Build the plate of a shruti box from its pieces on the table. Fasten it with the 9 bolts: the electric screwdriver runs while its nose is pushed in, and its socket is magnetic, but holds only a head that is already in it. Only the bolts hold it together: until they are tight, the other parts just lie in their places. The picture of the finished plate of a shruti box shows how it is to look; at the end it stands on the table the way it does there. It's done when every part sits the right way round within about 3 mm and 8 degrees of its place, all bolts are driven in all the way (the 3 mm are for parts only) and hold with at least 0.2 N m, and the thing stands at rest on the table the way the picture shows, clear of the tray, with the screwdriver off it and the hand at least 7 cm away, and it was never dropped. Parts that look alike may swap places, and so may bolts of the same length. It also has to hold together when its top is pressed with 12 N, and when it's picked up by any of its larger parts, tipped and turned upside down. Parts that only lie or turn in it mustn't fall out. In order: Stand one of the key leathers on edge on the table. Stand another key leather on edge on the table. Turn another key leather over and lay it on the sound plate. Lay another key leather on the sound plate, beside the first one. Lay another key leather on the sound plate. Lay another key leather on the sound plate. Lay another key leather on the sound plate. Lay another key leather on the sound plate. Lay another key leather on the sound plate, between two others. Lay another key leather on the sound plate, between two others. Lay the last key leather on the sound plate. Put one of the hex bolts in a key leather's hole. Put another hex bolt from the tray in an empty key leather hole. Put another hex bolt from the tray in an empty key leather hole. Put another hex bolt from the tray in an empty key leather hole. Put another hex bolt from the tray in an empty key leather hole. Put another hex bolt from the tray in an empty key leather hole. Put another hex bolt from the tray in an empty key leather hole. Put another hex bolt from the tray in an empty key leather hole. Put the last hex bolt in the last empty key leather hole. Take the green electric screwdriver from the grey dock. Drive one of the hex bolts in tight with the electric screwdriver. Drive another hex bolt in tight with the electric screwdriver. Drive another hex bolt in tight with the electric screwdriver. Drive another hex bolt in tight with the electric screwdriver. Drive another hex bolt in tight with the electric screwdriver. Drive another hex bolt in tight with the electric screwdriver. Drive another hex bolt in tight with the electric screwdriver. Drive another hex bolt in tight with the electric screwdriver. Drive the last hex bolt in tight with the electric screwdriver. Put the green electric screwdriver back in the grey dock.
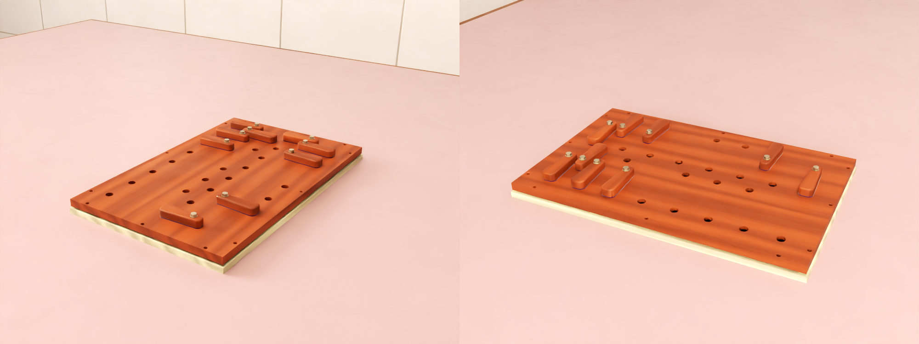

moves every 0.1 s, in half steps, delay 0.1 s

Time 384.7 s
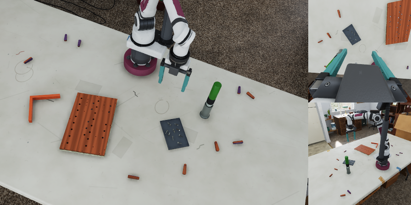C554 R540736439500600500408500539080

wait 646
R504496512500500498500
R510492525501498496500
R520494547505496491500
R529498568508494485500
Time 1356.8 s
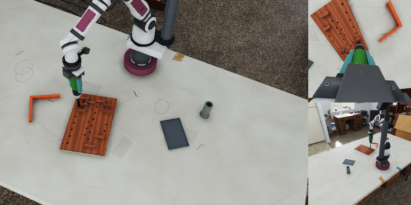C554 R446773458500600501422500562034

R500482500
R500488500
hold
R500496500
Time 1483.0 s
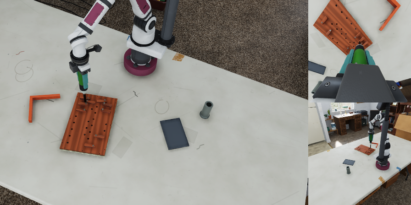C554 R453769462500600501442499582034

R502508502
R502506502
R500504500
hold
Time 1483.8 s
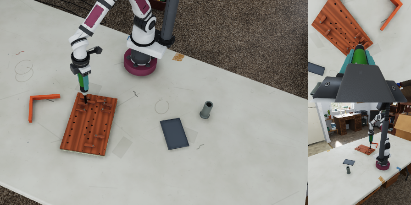C554 R454772462500600501442499582034

hold
hold
hold
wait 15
R500500500
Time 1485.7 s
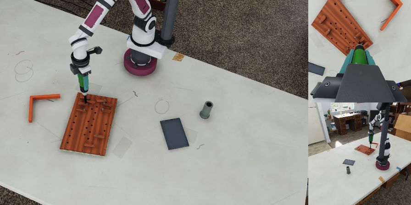C554 R454772462500600501442499582034

hold
hold
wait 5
R502496500
R502494500
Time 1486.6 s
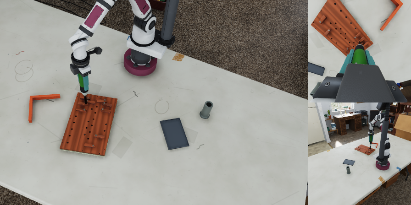C554 R454772462500600501442499582034

hold
hold
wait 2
R500500502
R498500502
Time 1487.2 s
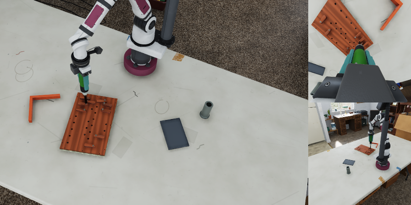C554 R454772462500600501442499582034

R498498500
R498498498
R500498498
R502498498
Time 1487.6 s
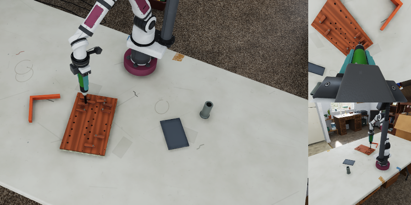C554 R453772462500600501442499582034

R504498499
hold
R500500502
R499500504
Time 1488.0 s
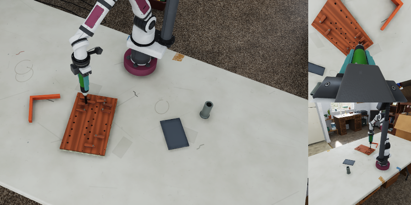C554 R454772462500600501442499582034

hold
R498498500
R498500498
R497500496
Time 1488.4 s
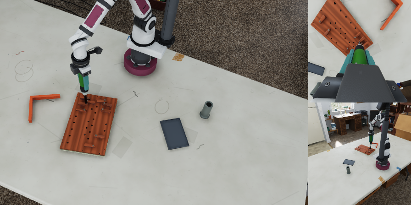C554 R454773462500600501442499582034

R499500496
R502502498
R502504502
hold
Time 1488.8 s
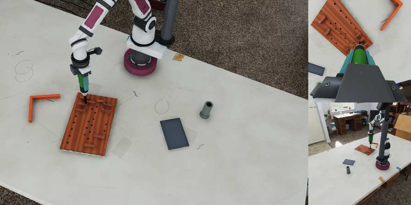C554 R454773462500600501442499582034

hold
R500504500
hold
R502506500
hold
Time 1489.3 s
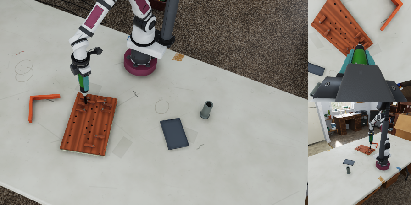C554 R454773462500600501442499582034

hold
hold
R500506500
hold
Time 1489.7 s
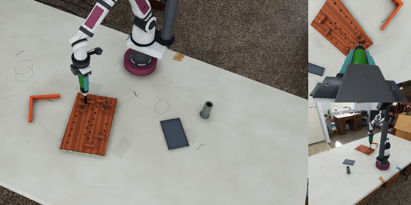C554 R454773462500600501442499582034

hold
hold
hold
R500506502
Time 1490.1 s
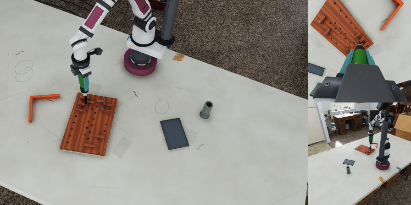C554 R454773462500600501442499582034

hold
R500504500
R500504500
hold
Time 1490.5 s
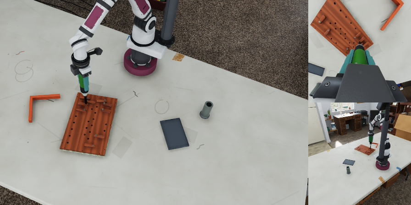C554 R454774462500600500442500582034

hold
hold
hold
hold
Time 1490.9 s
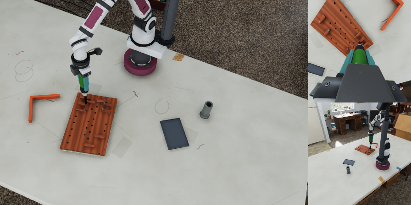C554 R454774462500600501442499582034

hold
hold
hold
hold
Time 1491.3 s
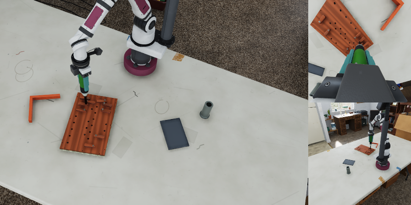C554 R454774462500600501442499582034

hold
hold
hold
hold
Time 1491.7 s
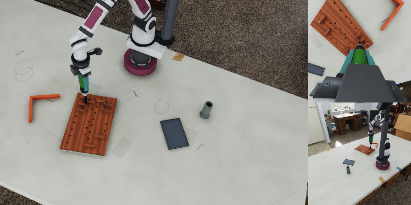C554 R454774462500600501442499582034

hold
hold
hold
hold
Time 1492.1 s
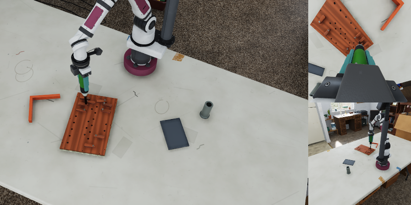C554 R454774462500600501442499582034

hold
hold
hold
hold
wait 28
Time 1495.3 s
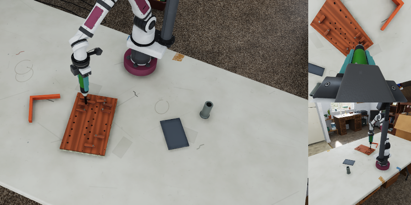C554 R454774462500600501442499582034

hold
hold
hold
hold
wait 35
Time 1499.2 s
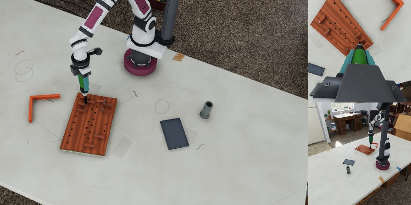C554 R454774462500600501442499582034

hold
hold
R500504500
hold
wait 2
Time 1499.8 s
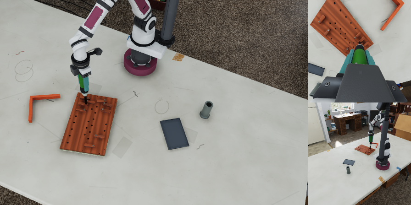C554 R454774462500600501442499582034

R500504500
R500506500
hold
hold
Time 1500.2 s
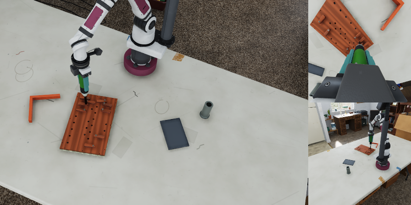C554 R454774462500600501442499582034

hold
hold
hold
hold
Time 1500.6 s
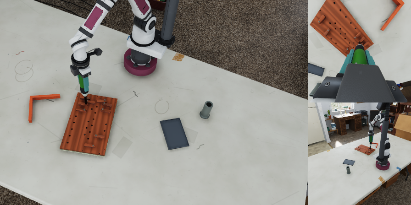C554 R454774462500600501442499582034

hold
R500506502
hold
hold
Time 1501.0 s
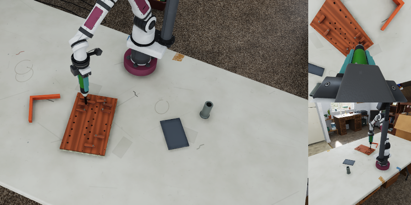C554 R454774462500600501442500582034

R500504500
hold
hold
hold
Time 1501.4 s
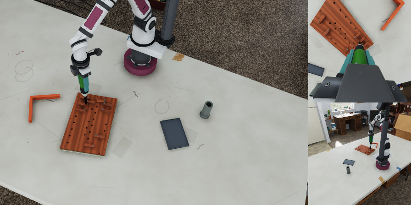C554 R454774462500600501442500582034

hold
R500506500
hold
hold
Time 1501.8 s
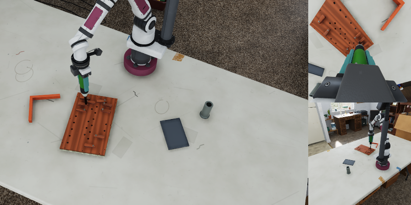C554 R454775462500600501442500582034

hold
hold
R500506500
hold
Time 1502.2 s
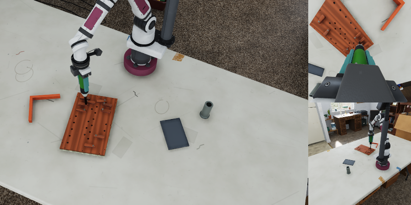C554 R454775462500600501442500582034

hold
hold
hold
hold
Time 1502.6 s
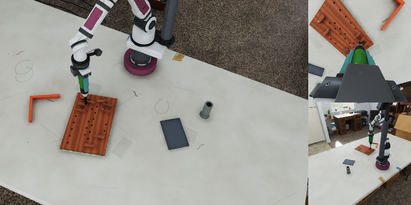C554 R454775462500600501442499582034

hold
hold
hold
hold
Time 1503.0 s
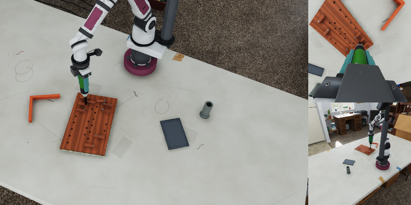C554 R454775462500600501442499581034

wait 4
R502506500
hold
hold
hold
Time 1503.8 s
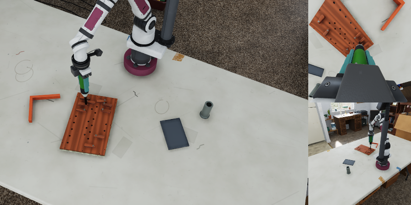C554 R454775462500600501442499582034

hold
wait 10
R500504500
R500498500
R502494500
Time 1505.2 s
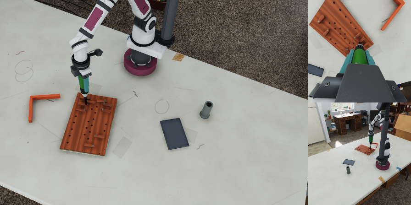C554 R454775462500600501442499582034

R503496495503500504500
R507500491507500507500
R508500487511500506500
R510500486511500508500
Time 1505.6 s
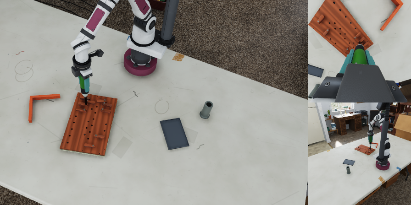C554 R454774461498600503442497581034

R512502484511500508500
R511502482512500510500
R511502482514500510500
R511502482512500510500
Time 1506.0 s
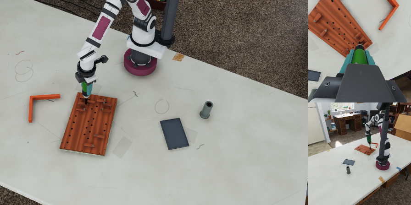C554 R457774458490598515443482580034

R514502484512500510500
R512502484512500510500
R512500484510500509500
R510500484509500507500
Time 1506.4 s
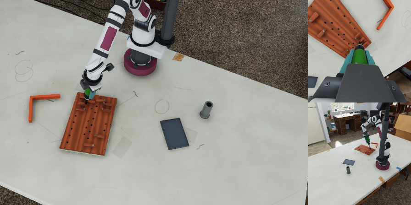C554 R459775455482595525445469578034

R508500489507500505500
R507498491507500505500
R505490493
R505484493
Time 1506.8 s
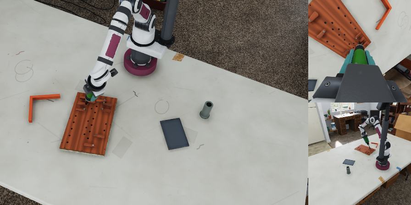C554 R461775452478592531447462576034

R507478493502500500500
R507474491
R505472491
R505474491
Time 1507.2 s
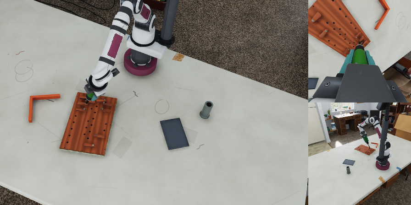C554 R462771451477592532447461575034

R505480493
R503486495
hold
hold
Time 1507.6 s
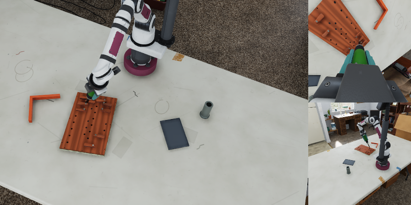C554 R463767449477592532447461575034

hold
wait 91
R500496500
R496488503497496496500
R488482504492492491500
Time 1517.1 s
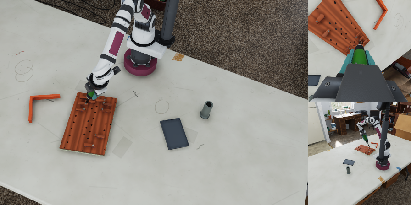C554 R463767449477592532447461575034

R477484508485482480500
R465490510479472471500
R460496513473464470500
R460500513470462475500
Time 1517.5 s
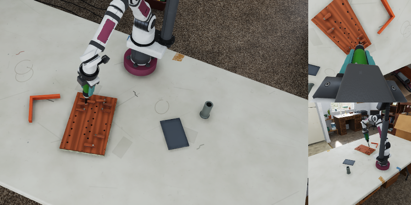C554 R457765451490598517431481569034

R469506509477470483500
R481510505486482490500
R492508503
R496502503498496500500
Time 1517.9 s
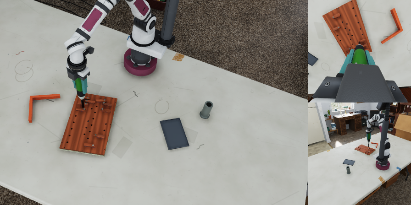C554 R452767452500600501418499557034

hold
R500496500500500500500
hold
hold
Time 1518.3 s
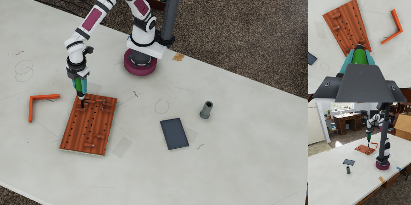C554 R451767452500600501417499556034

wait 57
R500500500
R502504502
R505508503
R505508505
R503508506
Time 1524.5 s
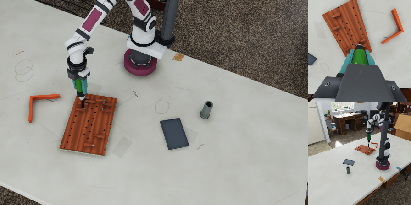C554 R452768453500600501417499556034

R501508504
R502508502
R502508502
R500506502
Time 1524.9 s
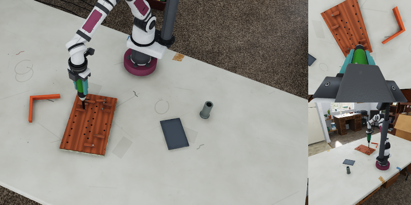C554 R452771453500600501417499556034

R498504500
R500502500
R500502500
R500502500
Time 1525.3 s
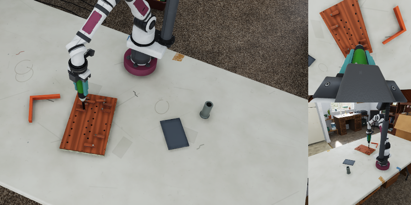C554 R452772454500600501417499556034

R498502500
hold
R500500500
R500502500
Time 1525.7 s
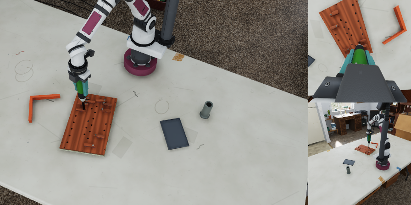C554 R452773454500600501417499556034

hold
R500504500
hold
R500504500
